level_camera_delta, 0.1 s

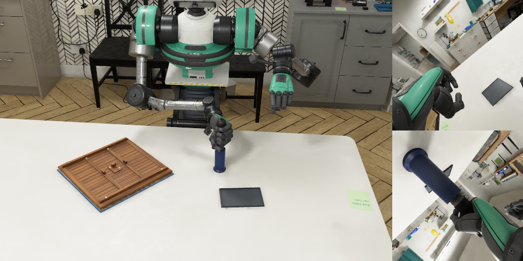R 60 875 1291, -43 1 -90, 89 18 -42, 0, tips 36 65 102, 20 38 69, 5 36 70, -9 30 67, -21 28 66. L 256 743 1281, -5 96 -27, 18 28 94, 5, tips 17 -33 107, 18 -61 108, 6 -43 74, -10 -40 66, -21 -39 59. Base. Camera 1027, 0 53 85, 100 0 0

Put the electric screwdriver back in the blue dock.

R500502500501500500500t498506496i501508487m501507482r498512483l498512481 L500500500500500500501i500500500m500500500r500500499l500500499 B500500500
